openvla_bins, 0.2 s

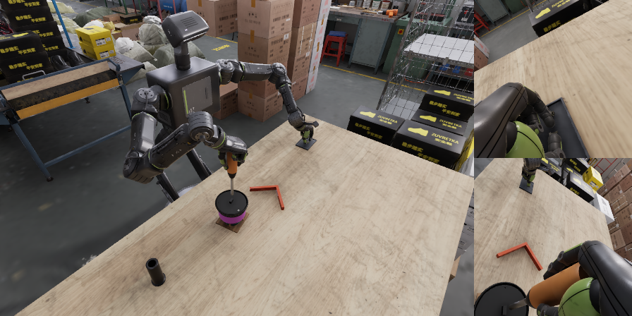R -16 19 882, 1 77 64, 84 -36 42, 28, tips 15 24 124, 24 67 125, 6 67 125, -10 43 56, -21 41 51. L 407 -89 1482, 17 83 52, -61 51 -61, 2, tips 18 -34 106, 18 -59 108, 7 -44 74, -10 -40 66, -21 -39 59. Base. Camera 884, -1 -77 -64

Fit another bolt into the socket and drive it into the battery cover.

128 128 128 128 128 128 35 128 128 128 128 128 128 128 128 128 128 128 128 128 128 128 128 128 128 128 128 128 6 128 128 128 128 128 128 128 128 128 128 128 128 128 128 128 128 128 128
